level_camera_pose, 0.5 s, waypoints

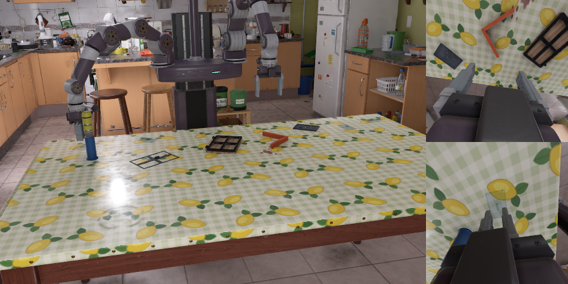R -598 548 1694, 0 100 0, 3 0 100, 24. L 238 392 1775, 0 100 0, -98 0 -19, 94. Base. Camera 602, -1 33 94, 100 3 0
R350637673500600500503500600024 L559598694500600500402500481094 B500500500

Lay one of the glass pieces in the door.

R350647674500600501503499600024
